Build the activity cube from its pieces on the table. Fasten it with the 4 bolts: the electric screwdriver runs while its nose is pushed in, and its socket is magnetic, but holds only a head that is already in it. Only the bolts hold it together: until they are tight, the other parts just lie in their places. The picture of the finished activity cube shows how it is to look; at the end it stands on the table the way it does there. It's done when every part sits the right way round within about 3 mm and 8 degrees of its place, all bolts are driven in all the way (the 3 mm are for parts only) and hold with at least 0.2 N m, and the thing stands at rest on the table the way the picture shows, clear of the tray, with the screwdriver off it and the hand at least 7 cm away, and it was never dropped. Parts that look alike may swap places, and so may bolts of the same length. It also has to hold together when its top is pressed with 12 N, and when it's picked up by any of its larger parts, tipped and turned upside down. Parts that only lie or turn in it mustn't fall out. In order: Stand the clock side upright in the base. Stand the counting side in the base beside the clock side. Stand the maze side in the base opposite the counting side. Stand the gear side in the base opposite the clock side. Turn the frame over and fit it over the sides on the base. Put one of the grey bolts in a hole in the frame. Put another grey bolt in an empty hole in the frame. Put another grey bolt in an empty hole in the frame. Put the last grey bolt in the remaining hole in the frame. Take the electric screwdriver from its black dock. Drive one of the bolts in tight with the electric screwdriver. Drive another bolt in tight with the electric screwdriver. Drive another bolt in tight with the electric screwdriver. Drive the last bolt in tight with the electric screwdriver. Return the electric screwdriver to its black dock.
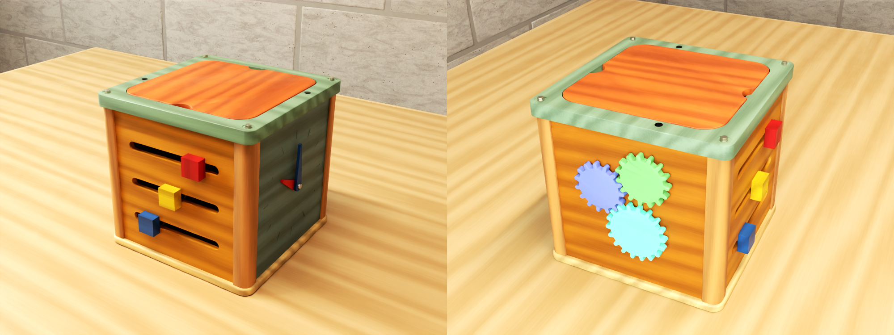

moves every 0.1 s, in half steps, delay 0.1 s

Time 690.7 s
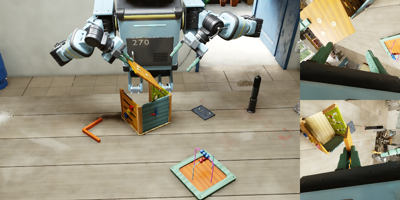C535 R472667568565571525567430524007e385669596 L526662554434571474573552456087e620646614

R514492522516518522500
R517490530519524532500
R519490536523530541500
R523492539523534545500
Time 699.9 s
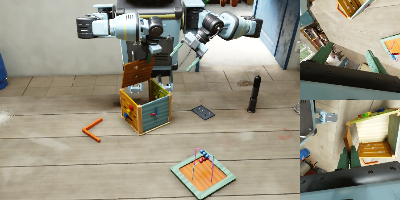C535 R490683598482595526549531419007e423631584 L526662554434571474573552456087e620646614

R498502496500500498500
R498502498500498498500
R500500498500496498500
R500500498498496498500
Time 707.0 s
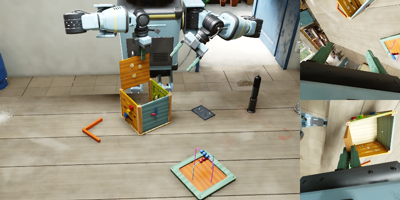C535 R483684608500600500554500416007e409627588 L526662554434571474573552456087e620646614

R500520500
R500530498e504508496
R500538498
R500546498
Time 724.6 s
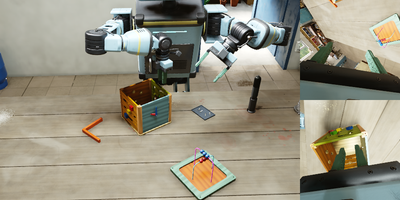C535 R508704583499600500554500416026e436638561 L551662529434571475573552456087e645646589

Re502520490 Le500524488
Re502516492 Le498520488
Re502522492 Le496526486
Re502522492 Le496528486
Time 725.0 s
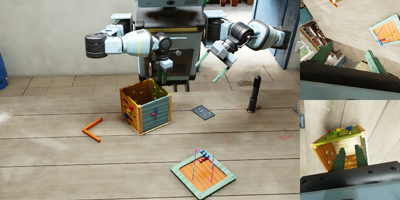C535 R508704583500600500554500416026e436643559 L551662529434571475573552456087e645651587

Re502522494 Le494528486
Re502526494 Le494530486
Re502522496 Le494524488
Re502528496 Le494528486
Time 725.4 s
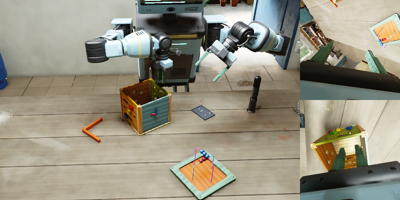C535 R508703583500600500554500416026e436647557 L551661529434571474573552456087e644657584

Re502522500 Le494524488
R500502500e502522500 L500504500e494524488
Re500516504 Le496516492
Re500520502 L500510500
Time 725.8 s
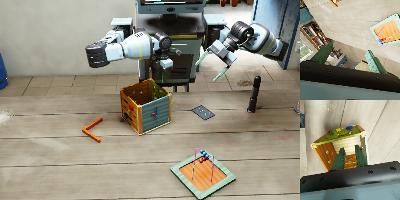C535 R509703583500600500554500416026e437652556 L551661529434570474573552456087e642662581

R500500500 L500498500e496510492
Re500510504
Le496520490
Re498490508
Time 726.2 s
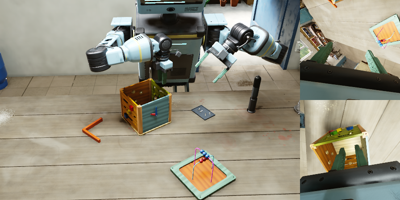C535 R508705584499600501554501416026e437657556 L551664529434571475573552457087e641665581

Le500512492
Re498490508
Le500512492
Re498490508
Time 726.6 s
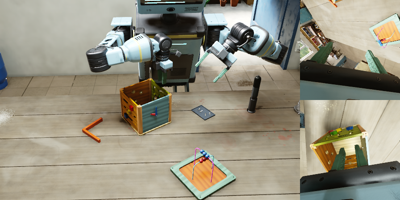C535 R508705584499600500554501416026e437657555 L551663530434571475573552456087e641665581

Le500512492
Re498492508
hold
hold
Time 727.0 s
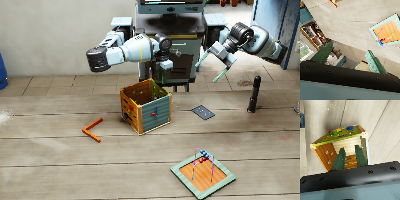C535 R508705584499600500554501416026e437657555 L551663530434571475573552456087e641665581

hold
hold
hold
hold
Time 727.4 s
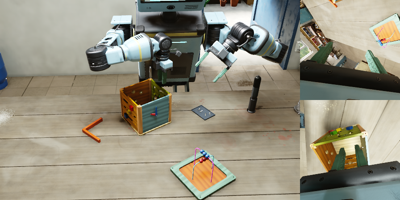C535 R508704584499600500554500416026e437655556 L551662529434571475573552456087e641663581

hold
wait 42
R500498494500496496500
R498498486500492490520
R496498474502484482500
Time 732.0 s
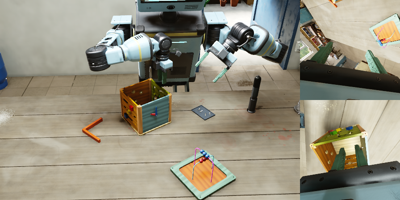C535 R508704583501600500555500416026e436656556 L551662529434571475573552456087e641663581

R497498464505476472500
R495494450503470462500
R491492442501464454500
R489490436499462450500
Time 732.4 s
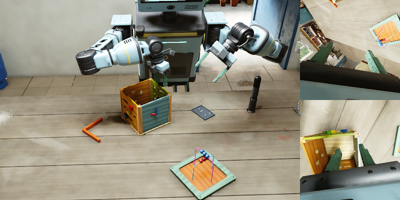C535 R508703577516599503565492424046e421663561 L551662529434571475573552456087e641663581

R489490434495464450500
R491488434491464450500
R491488434487466448500
R491486434485470448500
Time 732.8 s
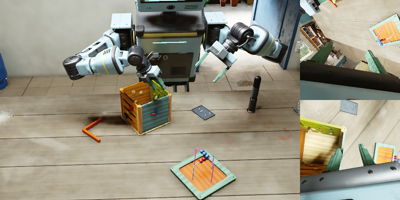C535 R505701561553584511575460448046e404676572 L551662529434571475573552456087e641663581

R491484436483472446500e477542534
R489482434479474446500
R487482432477476446500
R487482434475480446500
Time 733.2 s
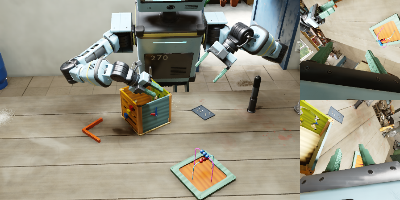C535 R503697546579558517560426470046e399686580 L551662529434571475573552456087e641664581

R489482434473484445500
R489482442475488450500
R489486450477490456500
R493488462483494468500
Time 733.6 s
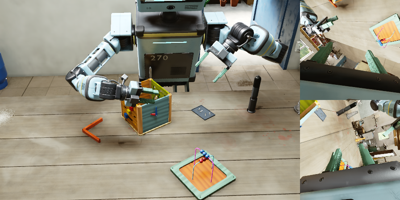C535 R500693534593530520533406490046e404698581 L551662529434571475573552456087e641664581

R496492474488496478500
R498496488494498488500
R498500496498500496500
R500500500
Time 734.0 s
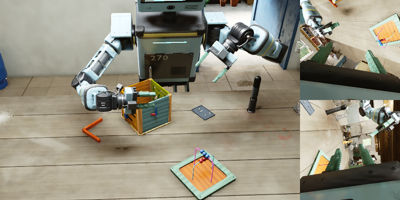C535 R499691526597511522510401502046e409704580 L551662529434571475573552456087e641664581

hold
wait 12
R500502500 L500498500
R500508500e508520502
R500518500e516540502 L500498500
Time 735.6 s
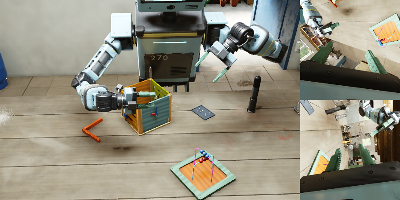C535 R499692526597511521510401502046e409704580 L551662529434571475573552456087e641663581

R500528500e516552500 Le496514488
R500530500e514554498 Le494518486
R500534500e514558498 Le492520484
R500534500e512558496 Le492520484
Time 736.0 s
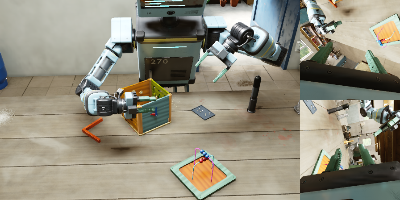C535 R499698526597510521510401502046e413714580 L551662529434571475573552456087e640666579

R500534500e512556496 Le490520484
R500532500e512552498 Le490520486
R500530500e510546498 Le492516488
R500528500e510540498 L500502500
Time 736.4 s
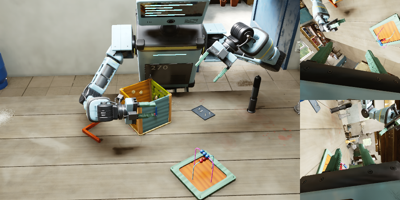C535 R499706526597511521510401502046e415726580 L551662529434571475573552456087e638671576

R500520500e510532498
R500512500e510524498 L500502500
hold
hold
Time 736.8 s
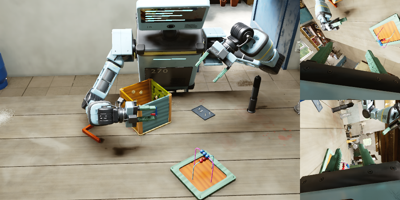C535 R499710526597510521510401502046e417734580 L551662529434571475573552456087e637674574

hold
hold
hold
R500502500
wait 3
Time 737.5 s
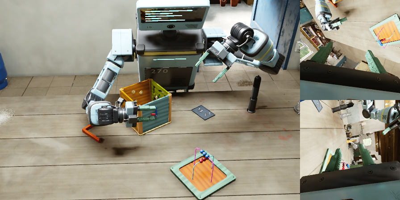C535 R499710526597510521510401502046e418734580 L551662529434571475573552456087e637674574

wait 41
L500500498502498500500
L500504496506494500500
L500508494512488500460
R500500498500502500500 L500514488522478502460
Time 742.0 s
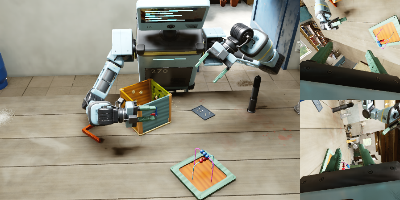C535 R499710526597510521510401502046e418734580 L551663529435572475574554460087e637674574

R500500496500504500500 L500518484528470503460
R500500496500504500500 L500524478534462503468
R500498498500504500500 L500528476540456503500
R500498496 L498528476540452503500
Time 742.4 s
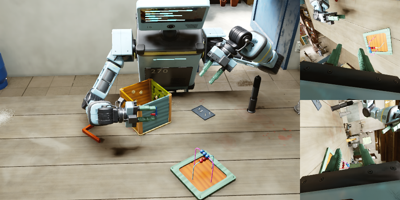C535 R499710525598510519510401502046e417734580 L551668525439576476579561493040e636673573

R500500496500504500500 L498526476538452503500
R500500496 L500528474538452503500e488490492
R500500498500504500500e502504502 L500528474536452503500
R502500498500504500500 L498528474536452503500
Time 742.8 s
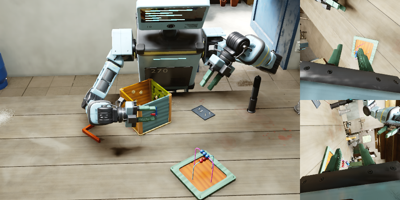C535 R498709524598511516510401502046e417734581 L551674519446581479571558539040e633672570

R502500498500504500500 L498528476536450501500
R500496496 L498524476534448501500e484486490
R498498496500504500500e498500502 L498526476532448501500
R500500496500504500500 L498528474530448501500
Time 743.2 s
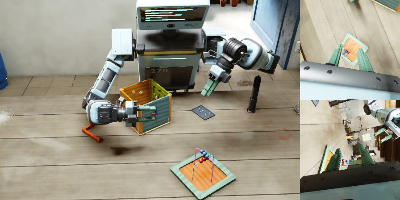C535 R499709524598511514510401502046e417734581 L551679514452586482548543577040e629670568

R500502496500504500500 L498530474530448499500e480492488
R500496496e500498500 L498524476530446499500
R502500496500504500500 L498528478528446499500e478492488
R502502496e498508500 L498530474528446499500
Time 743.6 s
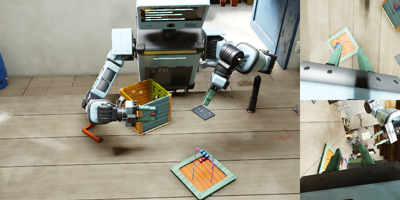C535 R499710523599511511511401501046e417734582 L551686509460590485512522597040e624669565

R500496496500504500500 L498520474524446498500e476490490
R500502496500504500500 L500530476524444496500
R500494496498504500500 L500522476522444496500
R500498496500504500500 L500526476522444496500
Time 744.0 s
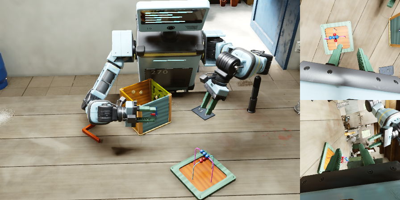C535 R499709522599511508510401501046e416736581 L550691503467594487471503596040e619668562

R498500496 L500528476522444496500
R498498496500504500500 L498528476520442496500e472494487
R500500496500504500500 L500528476520442496500
R500502498500504500500 L502526476518442494500
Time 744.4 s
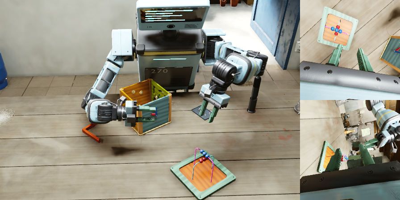C535 R499708521599511505511401501046e416735582 L550697498475596490433491574040e613667559

R502506498500504500500 L502534476518442494500
R500496496500504500500 L498524476514442494500
R500498496500504500500 L498526476514440492500
R500498496500504500500 L498526476512442492500e460496489
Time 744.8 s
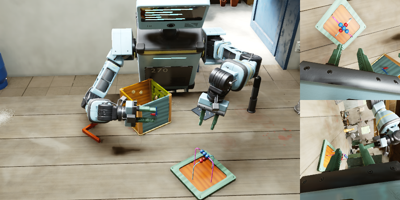C535 R499709521599511502511401500046e416735583 L550704492483598494408486536040e605668557

R500498496500504500500e498506498 L500526476510442492500
R500498496 L500526476510440492500
R500500496500504500500 L500528476510440492500e450502491
Re496500502 L498522474506442490500
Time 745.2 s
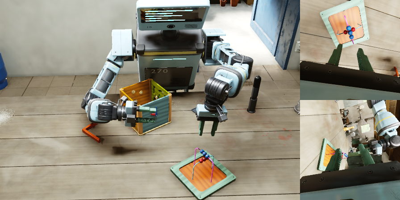C535 R499708520599511500511401500046e416736583 L550710487491600497401491490040e596669554

R500502498500504500500 L500530476506446490500
R500502498 L500538482506452492500
R498492496498504500500 L500532486502462494500
R500500498500504500500 L500542492500476496500
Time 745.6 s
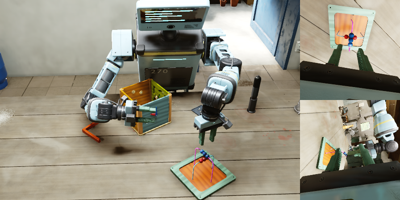C535 R499708519599511497511401500046e415736583 L550716483498600500412498453040e583671553

R500500498 L500538494500488498500
R502500498 L500530496
R502500498500502500500 L500520498
L500510500
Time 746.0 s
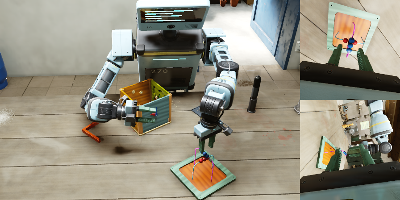C535 R499708519599511496511401500046e415736584 L550724481500600500416500445040e581675552

Le500492500
hold
hold
hold
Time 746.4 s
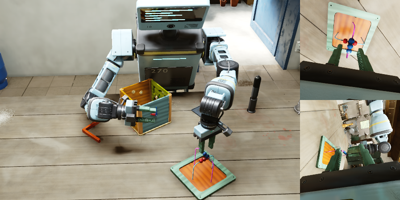C535 R499708519599511495511401500046e415736584 L550724481500600500416500446040e581674552

hold
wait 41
L500506500
L498512500
L498520502500498498500
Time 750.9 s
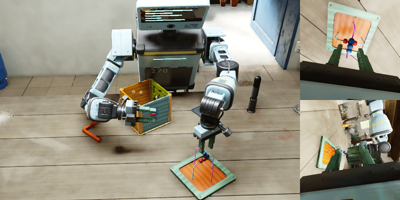C535 R499708519599511495511401500046e415736584 L550725481500600500416500446040e581675552

L496524502
L496528502
L496528500
L498524500
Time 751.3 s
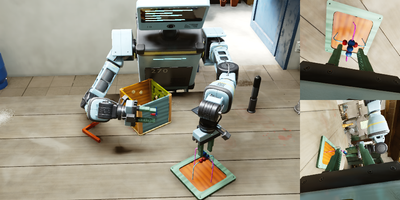C535 R499708519599511495511401500046e415736584 L550730482501600500417500445040e581677552

L500516500
L500508500
L500504500
hold
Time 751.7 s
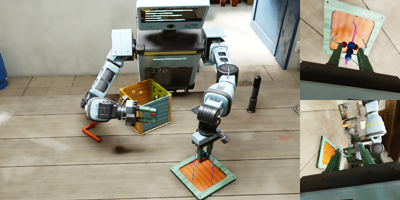C535 R499708518599511495511401500046e415736584 L550734482501600500417500445040e581679552

L500500500500500500460
hold
hold
hold
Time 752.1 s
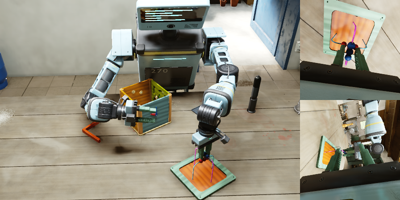C535 R499708518599511495511401500046e415736584 L550734482501600500417500445019e581680552

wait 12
L500498500
L500494500
L502488502
L502480502
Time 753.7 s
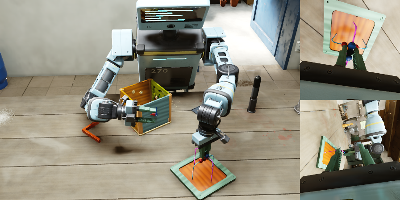C535 R499708518599511495511401500046e415736584 L549734482500600500416500445017e581679552

L502472500
L500470500
L500474500
L500482500
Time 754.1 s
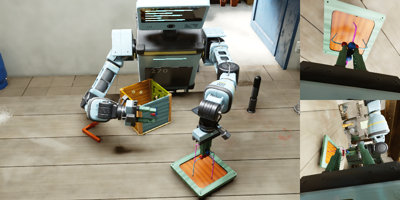C535 R499708518599511495511401500046e415736584 L550728482501600500417500445017e582677552

L500490500
hold
L500496500
hold
hold
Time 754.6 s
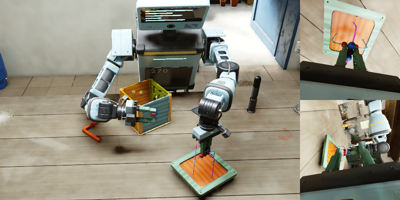C535 R499708518599511495511401500046e415736584 L550727482500600500417500445017e581676552

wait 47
L500496500
L500492500
L500484500
L498472500500502500500
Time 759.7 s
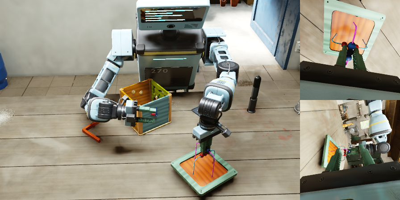C535 R499708518599511495511401500046e415736584 L550726482501600500417500445017e581676552

L498462502500508500500
L500454508500516500500
L504454516500528502500
L504458522500540502500
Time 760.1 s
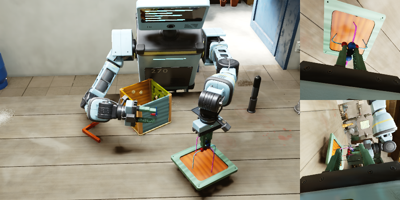C535 R499708518599511495511401500046e415736584 L550717483500600500412500453017e581672553

R500500500 L501464528500550502500e544478505
L499466534500558504500
L501468536500560504500
L505472534500560504500
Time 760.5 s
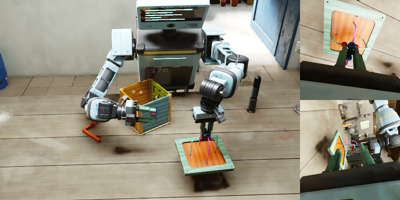C535 R499708518599511495511401500046e415735584 L550710490498600500400498492017e591668554

L505468534500560504500e538484509
Re500504496 L503468534498560502500
L501470532498560502500e530486511
Re500506496 L503474532498560502500
